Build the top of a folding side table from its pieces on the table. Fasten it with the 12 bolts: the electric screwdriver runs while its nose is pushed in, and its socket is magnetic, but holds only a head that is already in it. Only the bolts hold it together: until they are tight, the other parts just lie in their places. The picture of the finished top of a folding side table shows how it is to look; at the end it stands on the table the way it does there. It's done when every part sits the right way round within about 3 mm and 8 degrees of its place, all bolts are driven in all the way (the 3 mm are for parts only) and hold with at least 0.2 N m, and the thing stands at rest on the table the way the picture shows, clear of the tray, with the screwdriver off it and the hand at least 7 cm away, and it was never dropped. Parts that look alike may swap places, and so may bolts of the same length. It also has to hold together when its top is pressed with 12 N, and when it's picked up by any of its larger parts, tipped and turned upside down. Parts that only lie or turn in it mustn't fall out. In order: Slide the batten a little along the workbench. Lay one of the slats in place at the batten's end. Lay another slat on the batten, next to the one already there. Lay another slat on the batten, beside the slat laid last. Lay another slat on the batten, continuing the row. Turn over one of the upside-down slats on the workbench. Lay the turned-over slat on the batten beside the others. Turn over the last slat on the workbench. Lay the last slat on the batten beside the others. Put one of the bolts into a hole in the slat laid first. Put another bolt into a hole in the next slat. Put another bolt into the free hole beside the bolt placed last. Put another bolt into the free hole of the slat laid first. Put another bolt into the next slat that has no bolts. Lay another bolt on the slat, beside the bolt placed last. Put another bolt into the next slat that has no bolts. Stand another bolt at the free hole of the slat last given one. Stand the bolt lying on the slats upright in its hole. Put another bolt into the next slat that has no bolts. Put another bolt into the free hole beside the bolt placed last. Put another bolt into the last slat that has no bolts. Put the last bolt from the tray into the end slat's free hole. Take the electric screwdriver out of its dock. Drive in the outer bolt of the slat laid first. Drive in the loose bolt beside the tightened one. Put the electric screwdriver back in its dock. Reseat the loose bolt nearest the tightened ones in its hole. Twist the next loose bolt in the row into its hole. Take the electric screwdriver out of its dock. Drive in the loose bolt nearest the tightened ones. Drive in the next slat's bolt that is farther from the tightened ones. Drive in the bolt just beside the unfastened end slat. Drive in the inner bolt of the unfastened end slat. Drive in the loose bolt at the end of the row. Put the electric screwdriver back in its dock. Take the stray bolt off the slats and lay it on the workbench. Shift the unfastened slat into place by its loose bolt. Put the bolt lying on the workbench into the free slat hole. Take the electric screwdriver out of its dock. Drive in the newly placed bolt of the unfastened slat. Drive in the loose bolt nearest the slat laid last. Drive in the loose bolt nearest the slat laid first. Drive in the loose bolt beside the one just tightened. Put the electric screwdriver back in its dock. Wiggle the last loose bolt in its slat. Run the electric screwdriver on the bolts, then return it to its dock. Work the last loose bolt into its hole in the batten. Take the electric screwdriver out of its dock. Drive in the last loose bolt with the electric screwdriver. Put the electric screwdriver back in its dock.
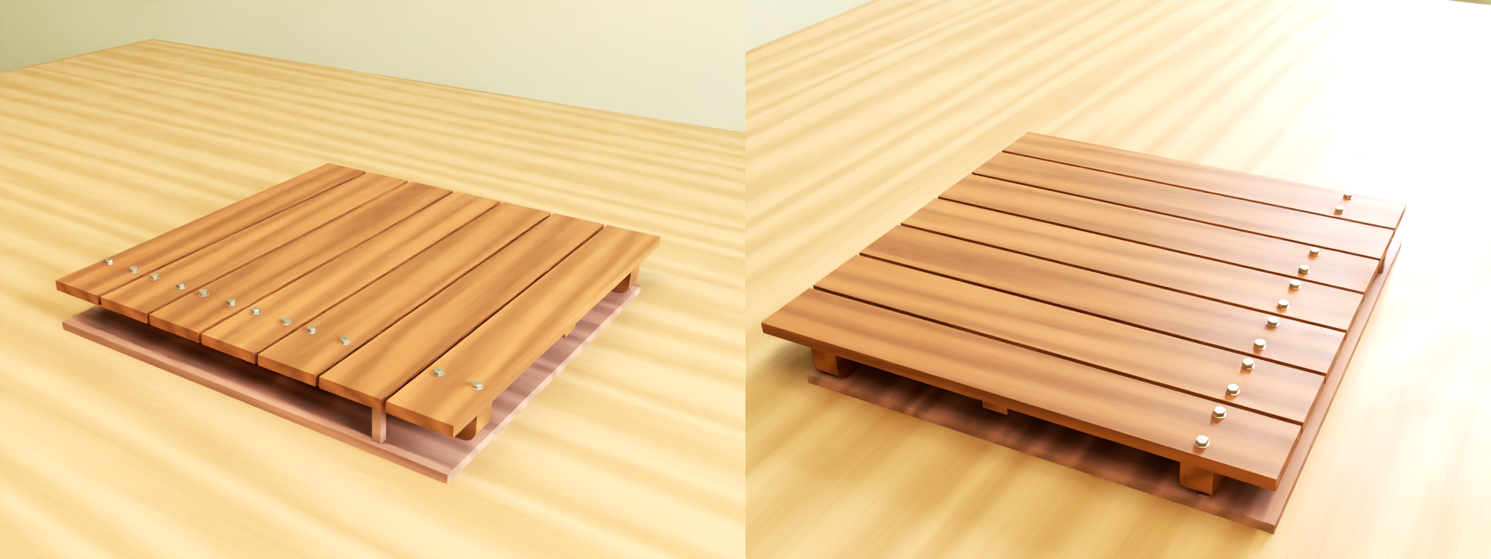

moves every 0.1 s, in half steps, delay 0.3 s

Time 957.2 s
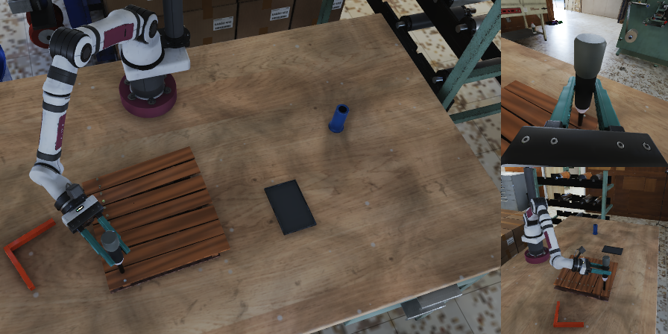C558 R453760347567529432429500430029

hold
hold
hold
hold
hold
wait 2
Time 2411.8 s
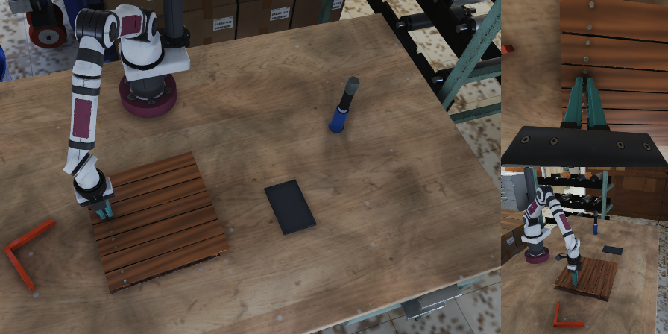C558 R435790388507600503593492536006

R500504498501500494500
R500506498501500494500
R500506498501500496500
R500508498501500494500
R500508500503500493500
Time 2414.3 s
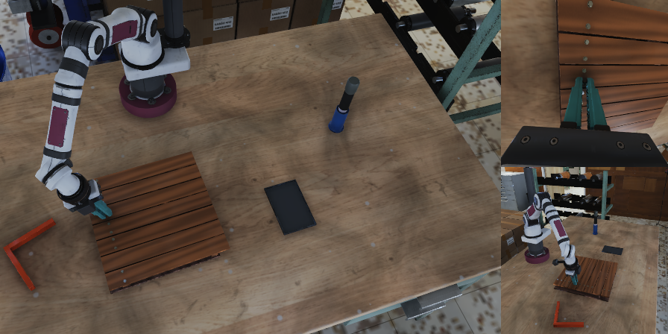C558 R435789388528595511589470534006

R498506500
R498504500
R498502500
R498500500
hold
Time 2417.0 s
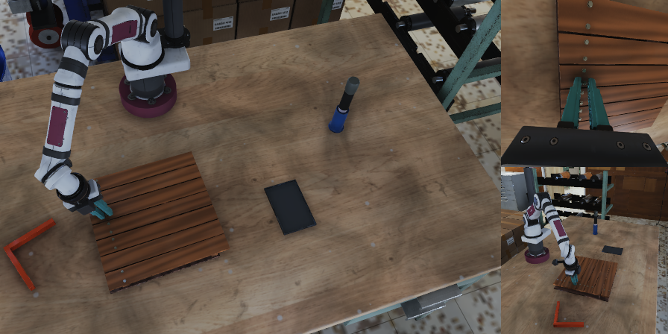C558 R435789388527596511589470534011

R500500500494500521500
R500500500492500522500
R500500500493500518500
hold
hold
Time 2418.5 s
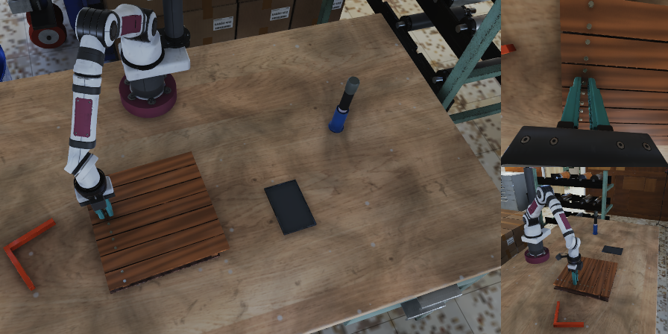C558 R435789388504600502593495536011

R500502500
hold
hold
hold
hold
hold
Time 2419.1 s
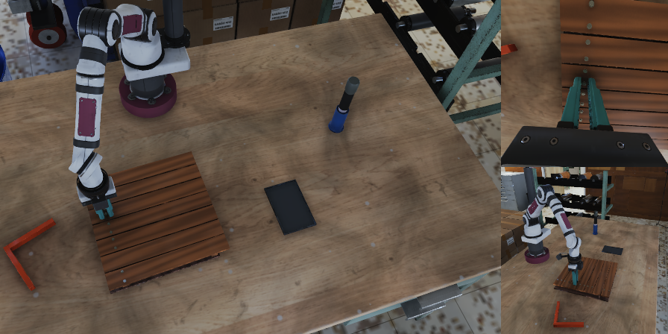C558 R435790388503600501593497536011

R500500500500500502489
hold
hold
hold
hold
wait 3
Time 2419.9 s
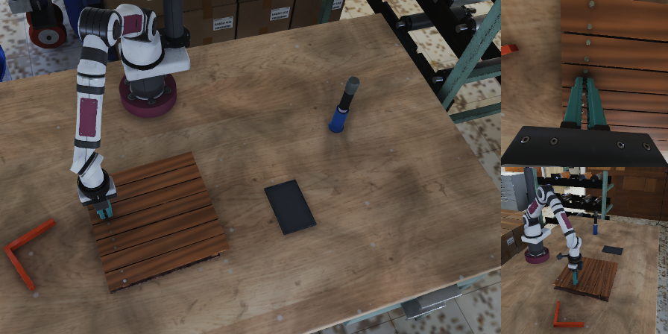C558 R435790388502600501593498536006

hold
hold
hold
hold
hold
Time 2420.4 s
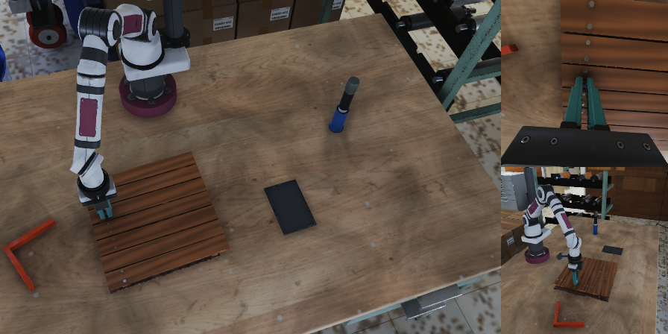C558 R435790388502600501593498536006

hold
R500500500498500500500
R500502500496500503500
R500502500497500505500
R500502500499500506500
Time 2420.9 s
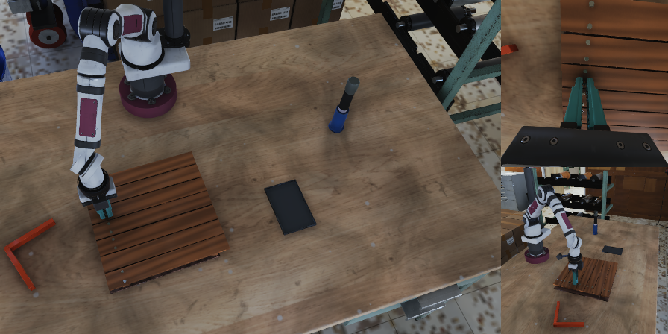C558 R435790388501600501593498536006

R500502500499498504500
R500504500499498504500
R500504500499500506500
R500504500497500507500
hold
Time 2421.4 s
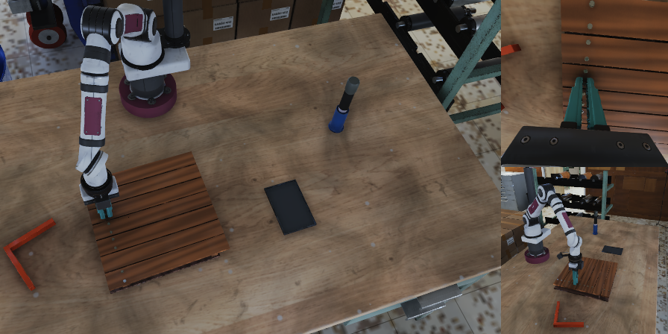C558 R435790388497600499593503536006

R500506502499500504500
R500506502497500507500
R500508502499500506500
R500508502499500506500
R500508502497500507500
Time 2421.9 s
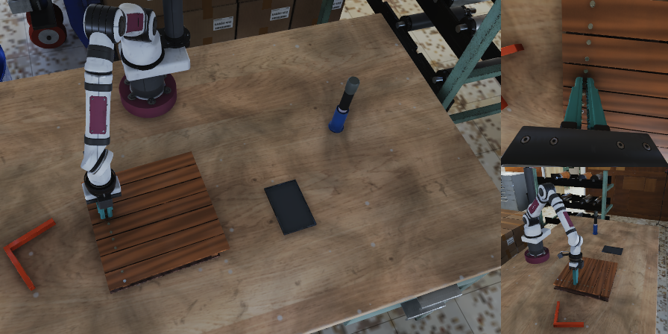C558 R434790387492600497593508536006

R500510502497500507500
R500510502499498506500
R500510502499498506500
R500510502499500506500
R500510502499500506500
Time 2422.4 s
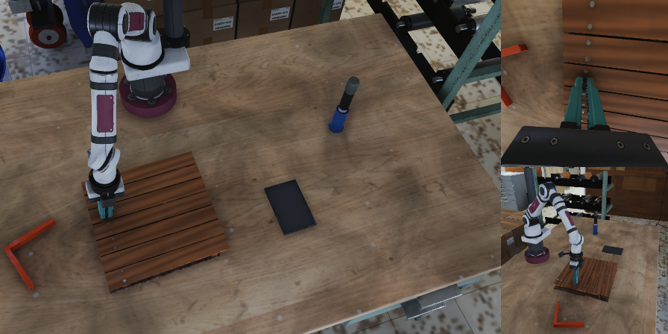C558 R434790387487599495593514535006

R500510502497500507500
R500510502497500507500
R502512502499500506500
R502512502499500506500
R502512502499498506500
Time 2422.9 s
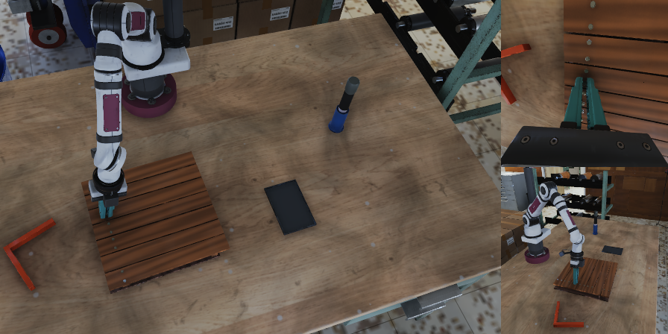C558 R434789387482598493592519535006

R502512502499498506500
R502512502499500504500
hold
R502512502500500502500
hold
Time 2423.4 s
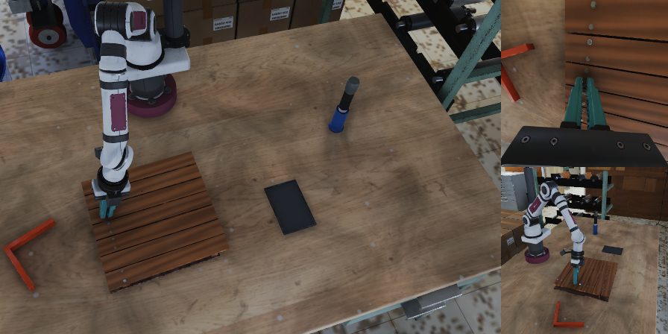C558 R434789387477597491590524535006

hold
hold
hold
hold
R502510502
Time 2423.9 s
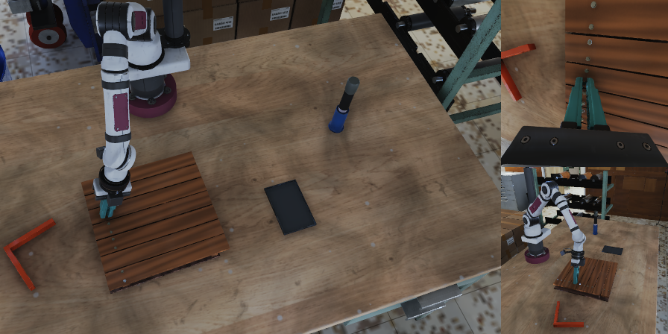C558 R434789387476597491590526535006

R500508502
R500506502
R500502502
hold
hold
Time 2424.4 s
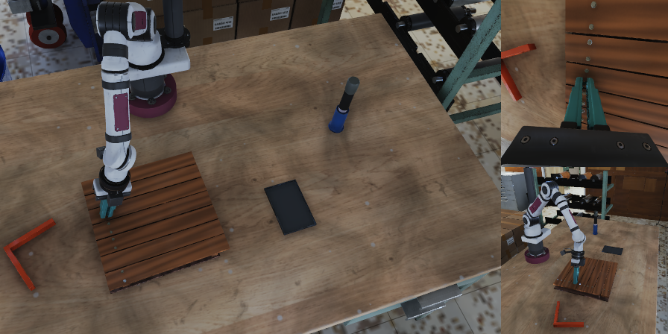C558 R434789387476597491590526535006

hold
hold
hold
R502502502500500500514
R502502502500500500506
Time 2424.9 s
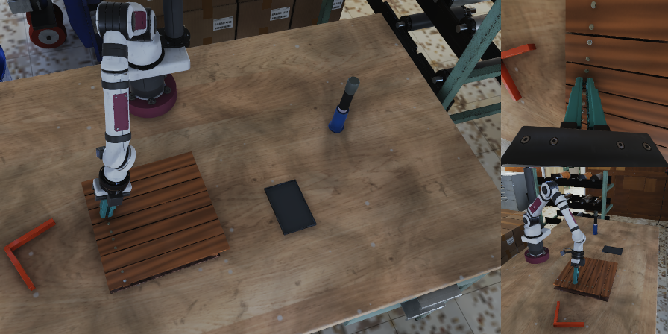C558 R434789387476597491590525535006

hold
hold
hold
hold
hold
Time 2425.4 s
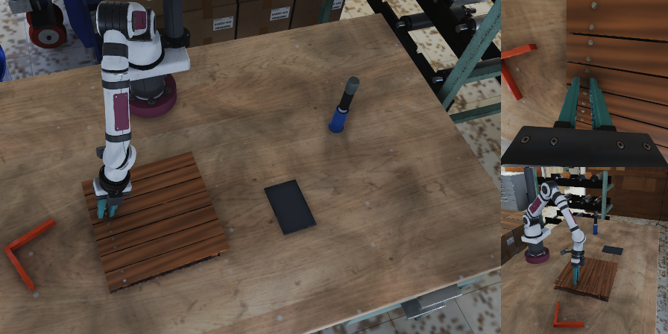C558 R435789388476597491590526535011

hold
hold
hold
hold
hold
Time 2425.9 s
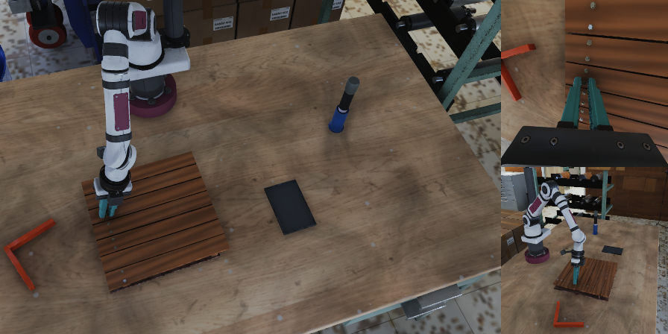C558 R435789388476597491590526535011

R500502500502500498500
R500502500503500491500
R500500500505500485500
R498500500507500482500
R500500500507500481500
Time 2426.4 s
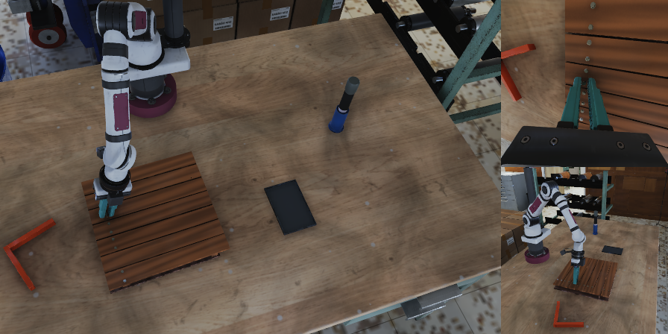C558 R435789388477597492591524535011

R500500500508500478500
R500500500507500482500
R500500500503500491500
hold
hold
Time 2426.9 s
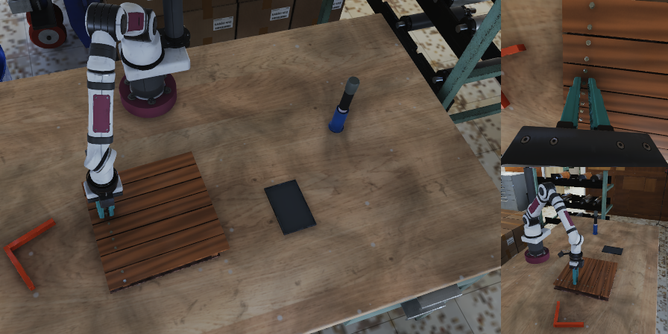C558 R435789388495600499593505536012

hold
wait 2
R500500500501500496500
R502500500503500493503
R502502500503500493500
R500504500501500494496
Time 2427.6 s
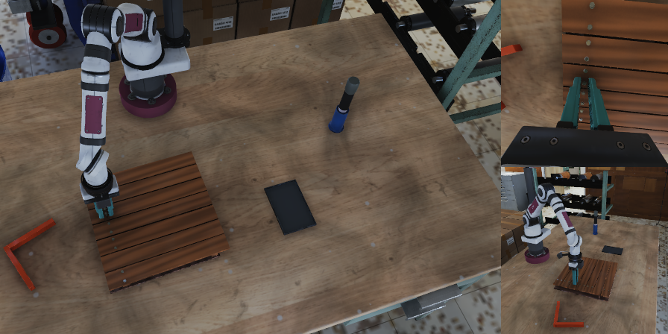C558 R435789388498600500593502536012

hold
hold
hold
hold
R500502500
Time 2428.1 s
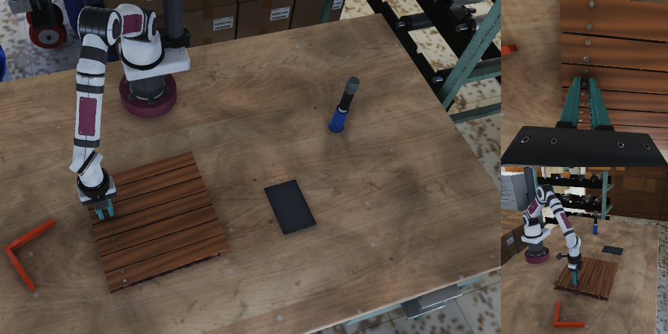C558 R435790388502600501593497536011

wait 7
R500500500500500500489
hold
hold
hold
hold
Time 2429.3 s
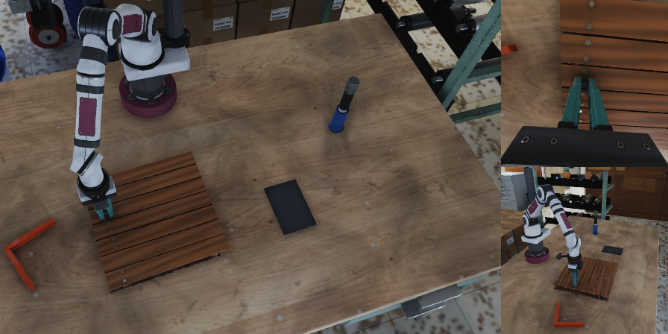C558 R435790388502600501593498536008

hold
hold
hold
hold
hold
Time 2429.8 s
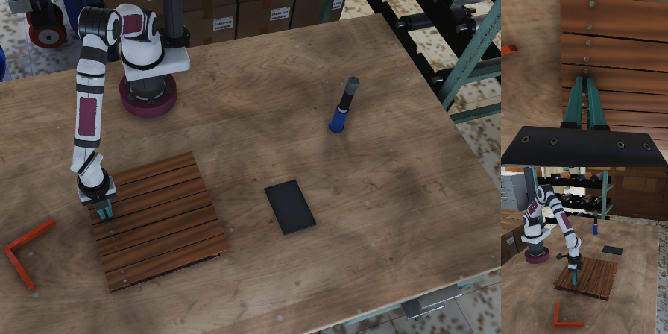C558 R435790388502600501593498536006

hold
hold
R500500500502500498500
R500500500501500496500
R500500500501500496500
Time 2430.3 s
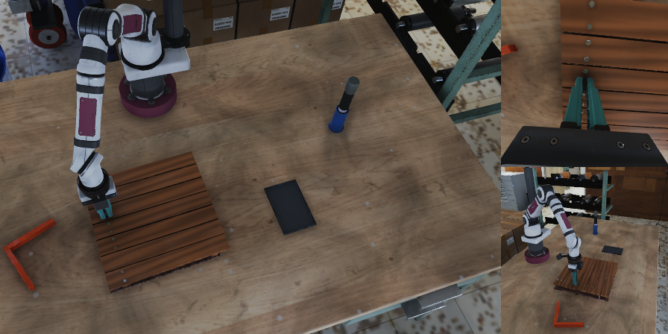C558 R435790388502600501593498536006

R500502500501500496500
R500502500503500493500
hold
R500504498501500496500
R500504500503500493500
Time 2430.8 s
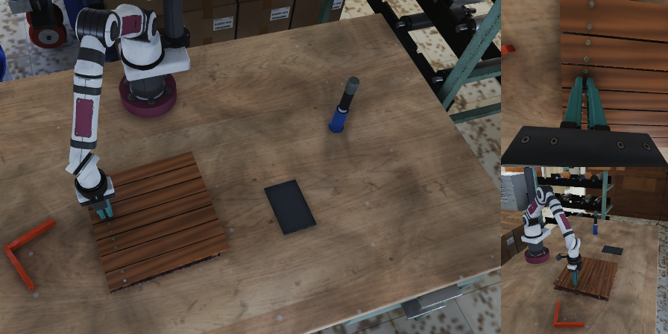C558 R435790388506600502593493536006

R500504500503500493500
R500506500501500494500
R500506498503500493500
R500506498503500493500
R500508500501500494500
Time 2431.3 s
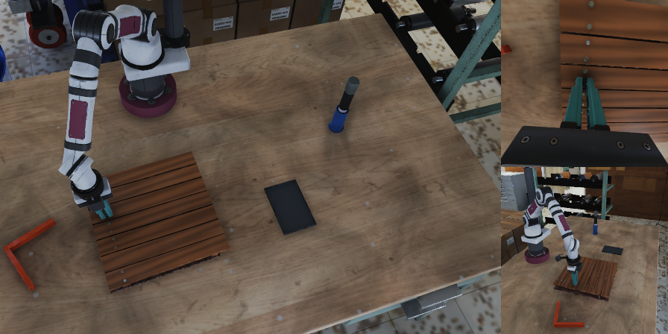C558 R435790388511599504593488536006

R500508500501500494500
R500510500503500493500
R500510500503500493500
R500510500501500494500
R500510500501500496500
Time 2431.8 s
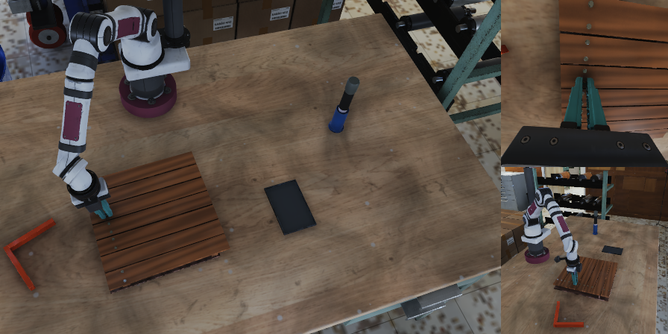C558 R435790388516599506592483535006

R500510500503500493500
R498510500503500493500
R498510500503500493500
R498510500503500493500
R498510498503500493500
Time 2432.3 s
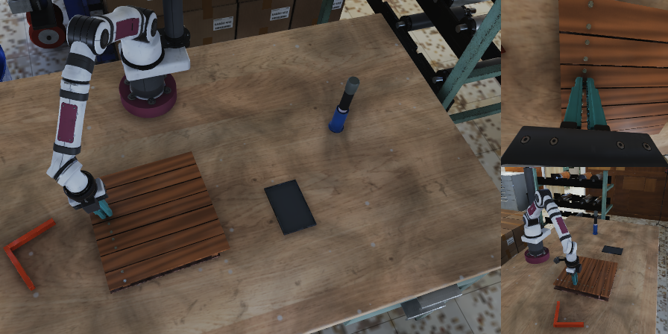C558 R435789388521598508591478535006

R498510498503500493500
R498510498501500494500
R498510498501500496500
hold
hold
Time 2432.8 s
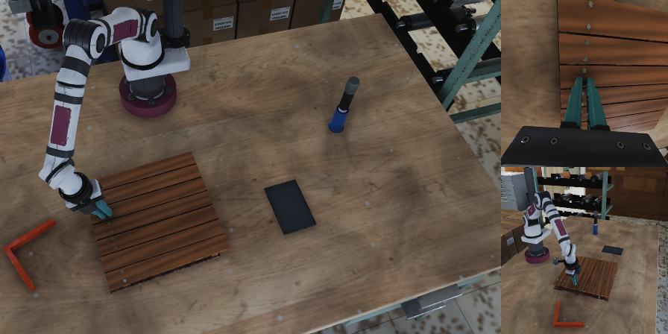C558 R435789388526596510590472534006

hold
hold
hold
hold
hold
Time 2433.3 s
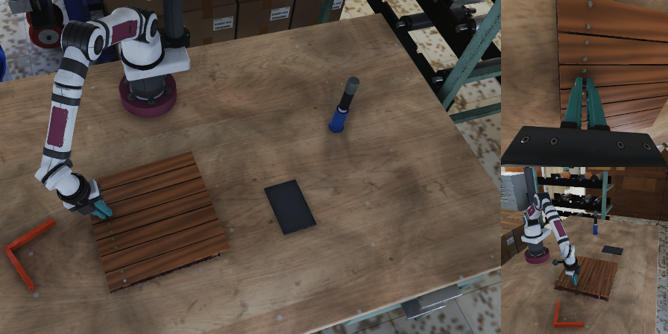C558 R435789388528595511589470534006

R498508500
R498506500
R498502500
R498500500
hold
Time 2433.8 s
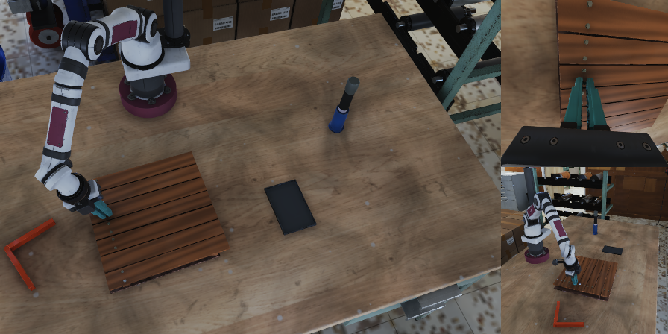C558 R435789388528595511589470534006

hold
hold
hold
hold
R498500500500498500514
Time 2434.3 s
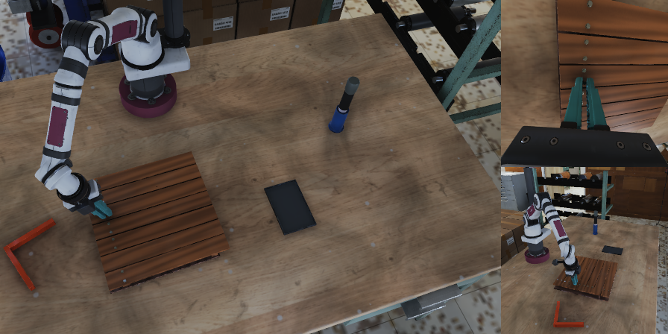C558 R435789388528595511589470534006

R498500500500498500505
hold
hold
R500502500
hold
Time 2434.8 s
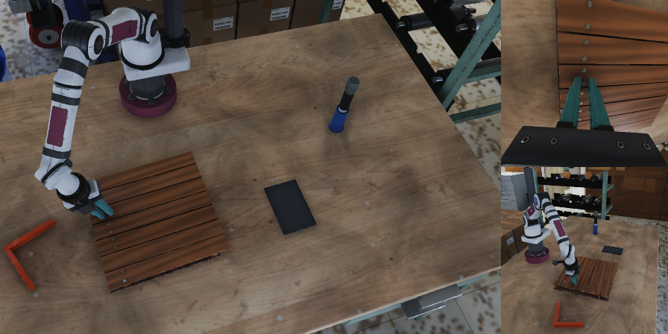C558 R435789388528595511589470534019

hold
hold
hold
hold
hold
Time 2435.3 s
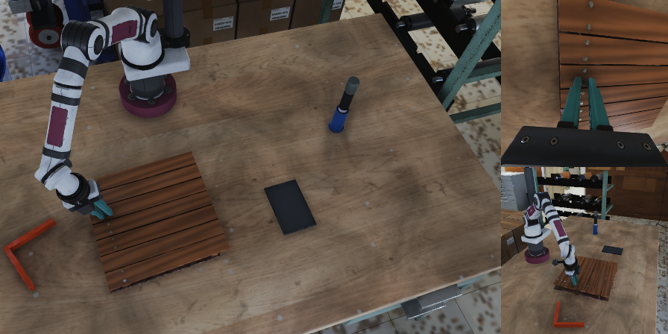C558 R435789388528595511589470535011

hold
R500500500499500504500
R500498498496500511500
R500498498495500515500
R500498500493500519500
R500500500492500522500
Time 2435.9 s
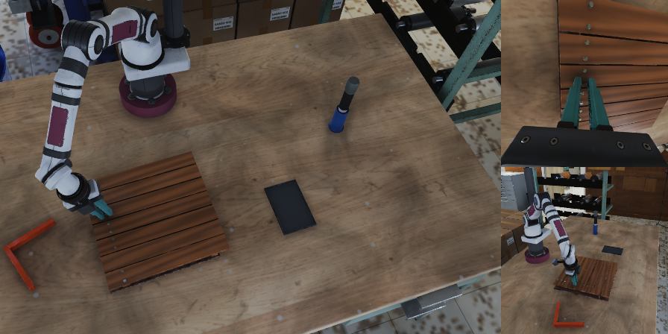C558 R435789388525596510590473535011

R500502500491500520500
R500502500494500513500
hold
hold
hold
